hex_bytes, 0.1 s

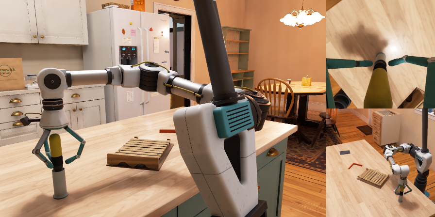R -346 356 761, -1 100 -3, 22 3 97, 47, tips 0 -30 168, 26 15 168, -26 15 168. Base. Camera 446, 0 20 98, 100 1 0

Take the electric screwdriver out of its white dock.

7FE801807800800800BB6800800800800800800800800800800800800
